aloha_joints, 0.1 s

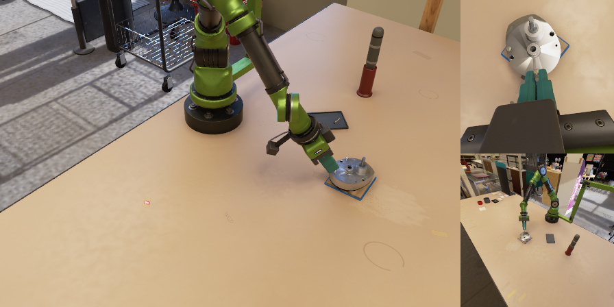R joints 54 28 39 123 27 30 -110, 399 -28 67, 36 42 -83, 79 -62 3, 6. Camera 749 -820 841, -48 57 -66, 77 64 0
[0.947, 0.492, 0.678, 2.150, 0.464, 0.520, -1.927, 0.06]

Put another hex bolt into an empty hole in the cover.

[0.919, 0.489, 0.650, 2.152, 0.499, 0.520, -1.958, 0.00]
